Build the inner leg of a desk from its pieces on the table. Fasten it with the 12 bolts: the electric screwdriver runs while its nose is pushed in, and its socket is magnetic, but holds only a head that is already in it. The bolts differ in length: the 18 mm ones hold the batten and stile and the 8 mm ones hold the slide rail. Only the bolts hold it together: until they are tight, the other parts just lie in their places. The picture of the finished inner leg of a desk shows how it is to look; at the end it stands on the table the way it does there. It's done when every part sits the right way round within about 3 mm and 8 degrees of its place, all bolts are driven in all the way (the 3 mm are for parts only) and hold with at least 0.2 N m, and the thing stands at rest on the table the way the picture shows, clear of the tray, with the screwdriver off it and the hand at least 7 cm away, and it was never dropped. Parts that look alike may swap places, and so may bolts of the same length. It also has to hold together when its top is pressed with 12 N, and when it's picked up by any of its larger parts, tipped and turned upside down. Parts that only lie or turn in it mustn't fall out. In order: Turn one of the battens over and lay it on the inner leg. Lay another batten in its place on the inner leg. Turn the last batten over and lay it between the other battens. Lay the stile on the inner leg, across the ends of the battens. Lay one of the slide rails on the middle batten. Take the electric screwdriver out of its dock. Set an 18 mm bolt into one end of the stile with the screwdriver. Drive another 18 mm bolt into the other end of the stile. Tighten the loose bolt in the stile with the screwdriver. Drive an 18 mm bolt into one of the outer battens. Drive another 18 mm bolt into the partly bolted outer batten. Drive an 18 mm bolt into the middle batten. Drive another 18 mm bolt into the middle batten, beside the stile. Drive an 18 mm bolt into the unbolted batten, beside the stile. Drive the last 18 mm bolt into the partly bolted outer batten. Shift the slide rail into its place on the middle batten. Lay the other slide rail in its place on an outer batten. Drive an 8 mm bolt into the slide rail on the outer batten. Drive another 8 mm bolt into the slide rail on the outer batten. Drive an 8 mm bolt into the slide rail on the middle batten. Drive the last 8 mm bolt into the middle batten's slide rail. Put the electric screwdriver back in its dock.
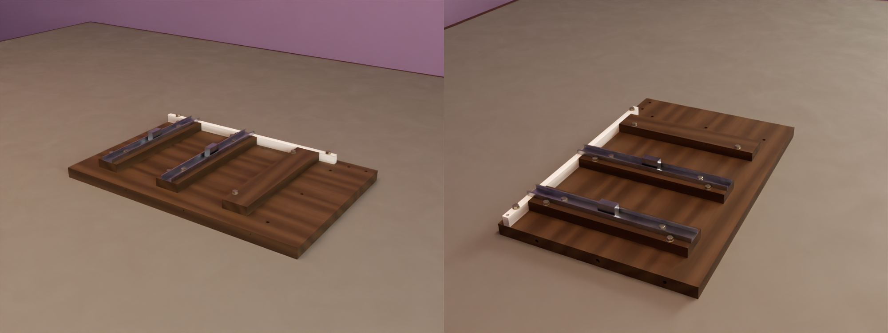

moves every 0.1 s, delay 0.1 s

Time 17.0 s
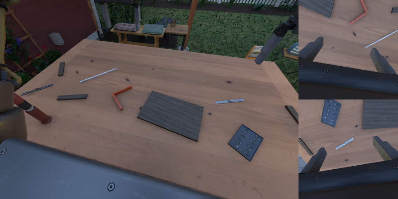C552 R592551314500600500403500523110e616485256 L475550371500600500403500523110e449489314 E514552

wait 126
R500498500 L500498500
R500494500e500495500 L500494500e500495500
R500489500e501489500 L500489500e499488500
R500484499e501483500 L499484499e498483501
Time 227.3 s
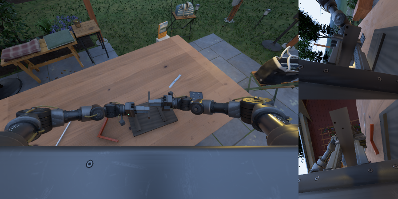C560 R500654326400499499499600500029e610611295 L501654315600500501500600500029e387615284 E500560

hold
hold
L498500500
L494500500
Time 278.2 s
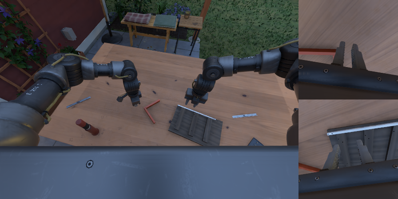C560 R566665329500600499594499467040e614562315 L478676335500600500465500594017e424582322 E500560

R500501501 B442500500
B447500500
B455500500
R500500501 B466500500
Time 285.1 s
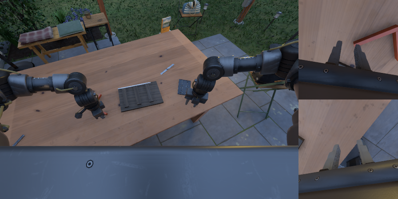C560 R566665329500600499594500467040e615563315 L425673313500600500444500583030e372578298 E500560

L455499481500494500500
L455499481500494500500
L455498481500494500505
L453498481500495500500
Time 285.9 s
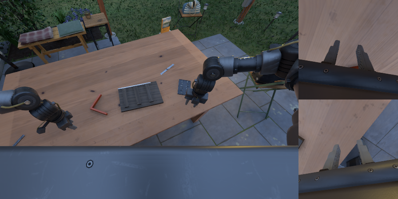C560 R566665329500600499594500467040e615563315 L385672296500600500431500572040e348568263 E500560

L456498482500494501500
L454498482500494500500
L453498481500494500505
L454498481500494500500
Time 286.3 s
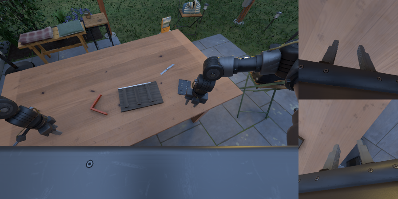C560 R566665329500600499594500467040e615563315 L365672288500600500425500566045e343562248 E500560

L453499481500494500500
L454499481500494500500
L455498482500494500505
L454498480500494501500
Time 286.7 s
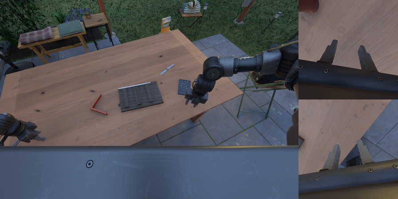C560 R566665329500600499594500467040e615563315 L345671280500600500419501559050e342557238 E500560

L454498480500494501500
L454498479500494500500
L455498480500494500505
L454498481500494501500
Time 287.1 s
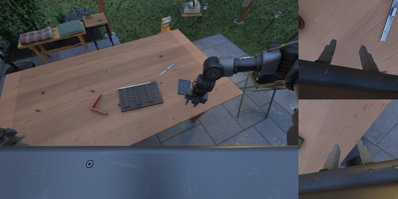C560 R566665329500600499594500467040e615563315 L326671271500600500414501551055e342555234 E500560

L455498482500494501500
L457498482500494500500
L459498482500495500503
L467499485500496501500
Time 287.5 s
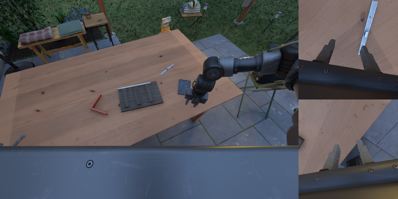C560 R566665329500600499594500467040e615563315 L306670263500600500410501543060e342556235 E500560

L474500487500497501500
L477500489500497501500
L479499492500497500500
L486500495500498500500
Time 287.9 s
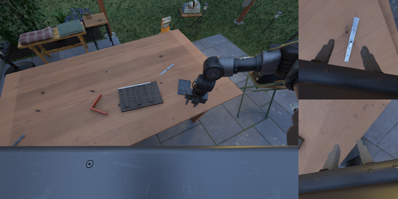C560 R566665329500600499594500467040e615563315 L294670257500600500408500538063e342560239 E500560

L495500498500499501504
L500500500
hold
L501500500500500500497
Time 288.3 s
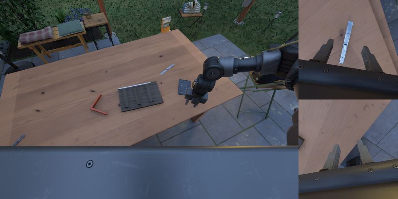C560 R566665329500600499594500467040e615563315 L290670256500600500407500537067e343563240 E500560

hold
hold
hold
hold
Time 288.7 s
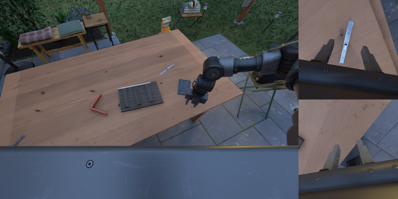C560 R566665329500600499594500467040e615563315 L290670256500600500407500536064e343563240 E500560

hold
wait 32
L500499500500500500496
L501502501
L502505503500500500485
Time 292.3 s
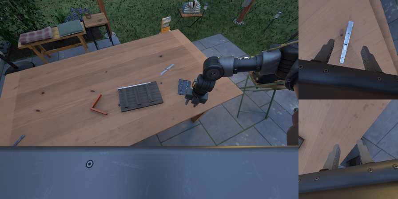C560 R566665329500600499594500467040e615563315 L290670256500600500407500537062e343563240 E500560

L504512508
L505519514500500500485
L507525518
L508528521500499500496
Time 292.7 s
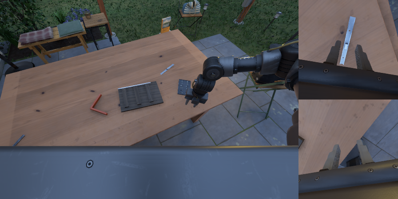C560 R566665329500600499594500467040e615563315 L292676260500600500407500537034e343567244 E500560

L507528517
L504525510
L502518503
L501512500
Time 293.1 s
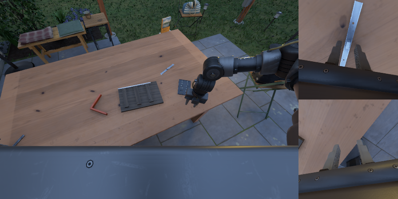C560 R566665329500600499594500467040e615563315 L295687266500600500407500536031e347579251 E500560

L500506499
hold
hold
L500500500500500500469
hold
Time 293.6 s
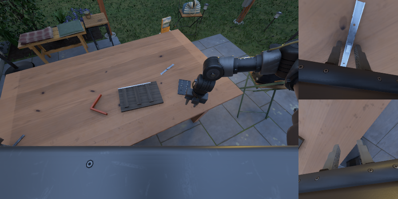C560 R566665329500600499594500467040e615563315 L295690266500600500407500536031e349583252 E500560

hold
hold
hold
hold
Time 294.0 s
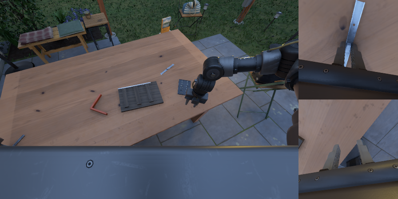C560 R566665329500600499594500467040e615563315 L295690266500600500407500536014e349583252 E500560

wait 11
L500498500
L500492500
L501484500
L503471501500501500500
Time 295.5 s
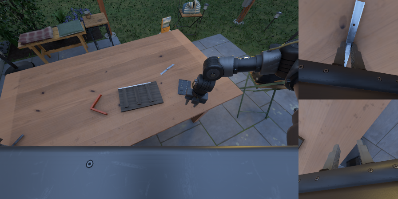C560 R566665329500600499594500467040e615563315 L295688266500600500407500536014e348581252 E500560

L508464505501504500500
L523470511500509500500
L538482517500514499500
L544491521500517499500
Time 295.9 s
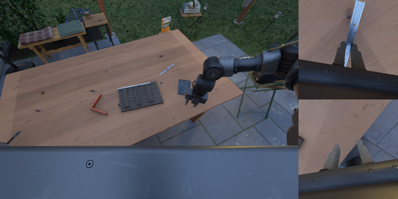C560 R566665329500600499594500467040e615563316 L301675270499600500410499544014e343565245 E500560

L546497523500518499500
L547501524499518500500
L548501525500518500500
L548501524500518499500
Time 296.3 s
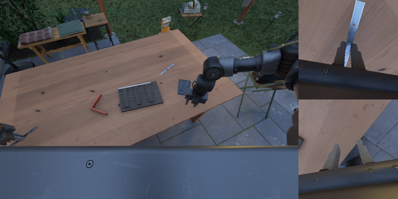C560 R566665329500600499594500467040e615563315 L321674280499600500426500567014e343560241 E500560

L547501524500518499500
L546500524500518500500
L546499525500518500500
L546499524500517500500e504505521
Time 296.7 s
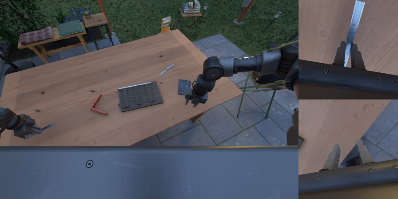C560 R566665329500600499594500467040e615563315 L341674291499600500446500584014e343562245 E500560

L547500523500518499500
L546499523500518499500
L546500522500518500500
L546499523500518500500
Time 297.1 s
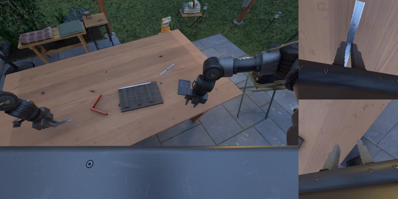C560 R566666329500600499594500467040e615563315 L361674301500600500471500596014e345565255 E500560

L547499523500518500500
L546500522500518500500e515509536
L547501522500518500500
L546500523500517500500
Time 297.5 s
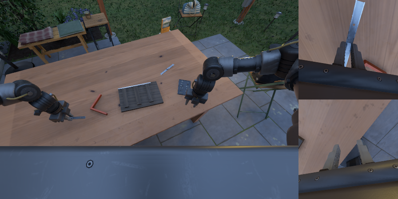C560 R566665329500600499594500467040e615563315 L381674311500600500498500600014e350569269 E500560

L546499524500518500500
L546498525500518500500
L545499525500518500500
L545500524500518500500
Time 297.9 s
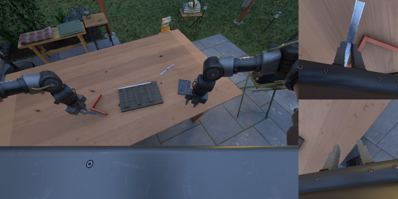C560 R566665329500600499594500467040e615563315 L401674321500600500524500597014e360573285 E500560

L545500524500518500500e534504537
L544499525500517500500
L545499525500518500500
L546500523500518500500
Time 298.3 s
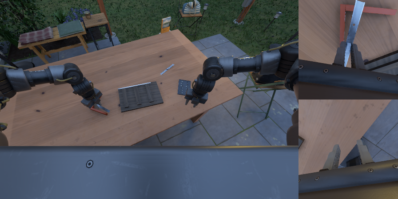C560 R566666329500600499594500467040e615563315 L420674332500600500549500587014e374576300 E500560

L546500521500517500500
L547500521500518500500
L547499522501518500500
L547499523501518500500
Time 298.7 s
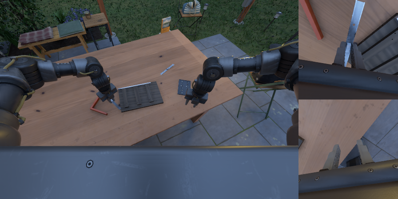C560 R566665329500600499594500467040e615563315 L440674342500600499571500570014e392578313 E500560

L546499523500518500500e549496521
L546498523500518500500
L546498523501517500500
L546499523501518500500
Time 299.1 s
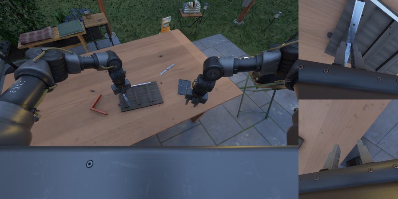C560 R566665329500600499594500467040e615563315 L460673352500600500587500549014e413576322 E500560

L545502522500517500500
L538509519500514500500
L529516515501511499500
L515518508501506499500
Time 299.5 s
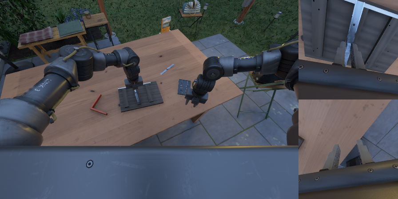C560 R566665329500600499594500467040e615563315 L478676361500600499596500527014e437577325 E500560

L503515502
L499508500
hold
hold
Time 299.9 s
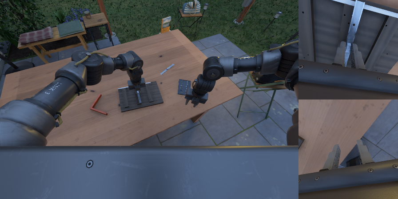C560 R566665329500600499594500467040e615563315 L481681362500600500597500524014e445581323 E500560

hold
hold
L499500500
hold
hold
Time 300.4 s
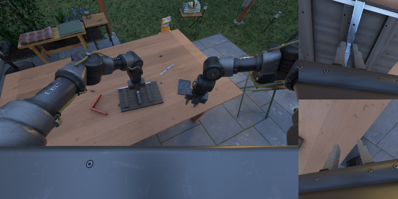C560 R566665329500600499594500467040e615563315 L480681362500600500597500524014e444581323 E500560

hold
hold
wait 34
L500501499
L500503498500500501500
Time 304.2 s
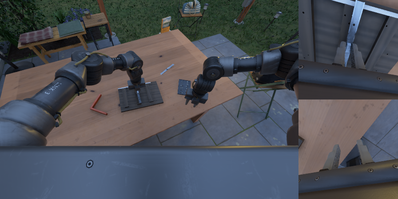C560 R566665329500600499594500467040e615563315 L480681362500600500597500524014e444581323 E500560

L499505498
L499505499
L500505500
L501504500
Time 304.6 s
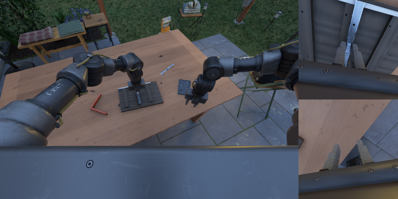C560 R566665329500600499594500467040e615563315 L480683362499600500597501524014e445582323 E500560

hold
hold
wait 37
L500501500500500500514
L500501500500500500511
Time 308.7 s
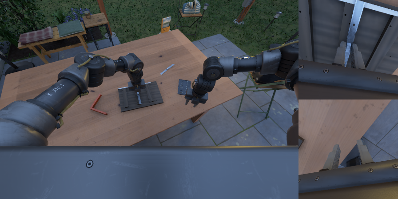C560 R566665329500600499594500467040e615563315 L480684362500600500597500524014e446583323 E500560

hold
hold
hold
L499496500
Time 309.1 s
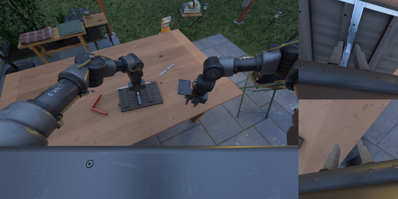C560 R566665329500600499594500467040e615563315 L480684362499600500597501524025e446583323 E500560

L499491500
L500484500
L500479500
L499480500
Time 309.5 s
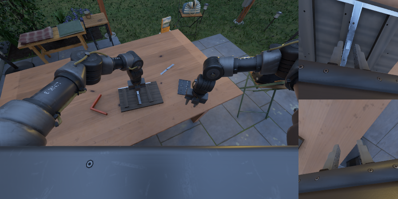C560 R566665329500600499594500467040e615563315 L480679362500600500597500524025e444581324 E500560

L500486500
L500492500
hold
hold
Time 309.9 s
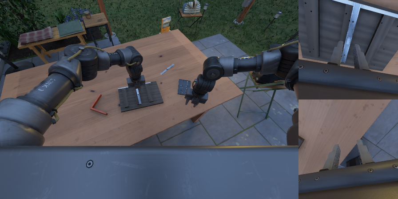C560 R566665329500600499594500467040e615563315 L480674362499600500597500524025e441576325 E500560

hold
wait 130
L495499498
L488497495500499500506
L477495493
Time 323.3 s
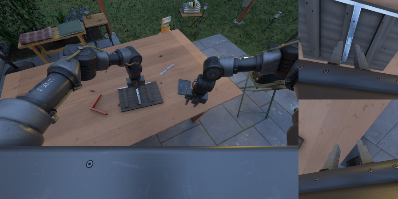C560 R566665329500600499594500467040e615563315 L478674361499600500597501524025e440576325 E500560

L466492490
L458490487e451489498
L454490484500499500500
L453489482
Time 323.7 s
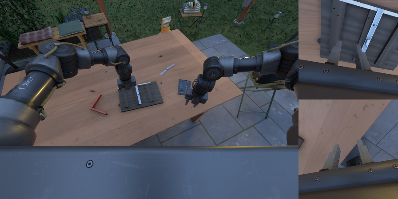C560 R566665329500600499594500467040e615563315 L464671357500600501597500525031e424574325 E500560

L453488481499499500504
L455486479499499500500
L456486476
L457486473500499500500
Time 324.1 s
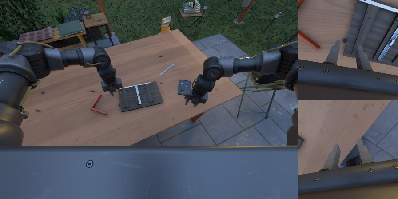C560 R566665329500600499594500467040e615563315 L444665348499600500596500527035e401569320 E500560

L458487470500499500505e455487477
L460487469499499500500
L460487469499499500500
L461487468499499500500
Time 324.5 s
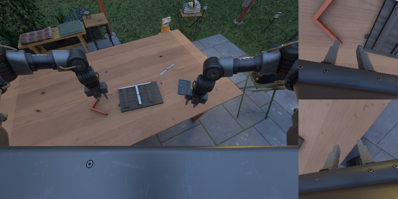C560 R566665329500600499594500467040e615563315 L426659335500600501596500528040e381564310 E500560

L462487466499499500505
L463487464
L463487464500499500500
L462487465
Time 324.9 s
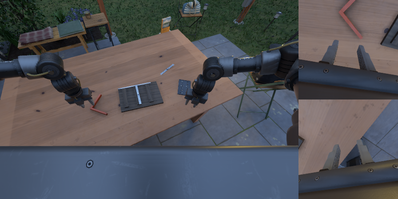C560 R566666329500600499594500467040e615563315 L410654320500600500596500529045e365560295 E500560

L463488466499499500505
L464487465499498500500
L465486463
L466486462
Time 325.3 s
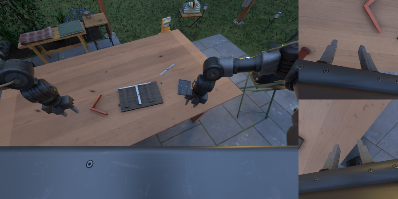C560 R566666329500600499594500467040e615563315 L394648305500600500595500532050e351557274 E500560

L467487462500499500505
L469487460
L472486459
L474487457499499500500
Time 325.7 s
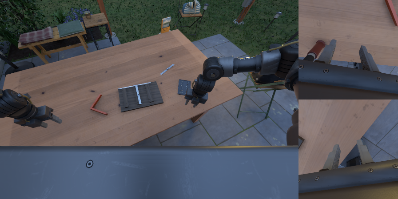C560 R566665329500600499594500467040e615563315 L380642288500600500595500532055e343554249 E500560

L477488457499499500504
L478489455500499500500
L479489454500499500500e508489438
L481489456e511478445
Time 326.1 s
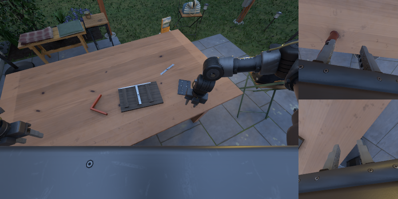C560 R566666329500600499594500467040e615563315 L370637269500600500594500534059e343554221 E500560

Re501502500 L482490459499499500503e514469453
L486493468e513471466
L491494481500499501500e510478480
L496495493
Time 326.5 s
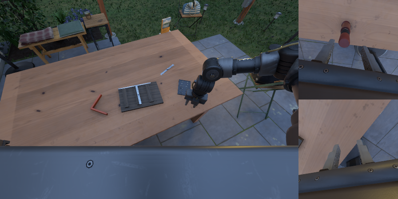C560 R566665329500600499594500467040e615564315 L364633253500600500594500535062e348542201 E500560

L498499498500500500500
hold
hold
hold
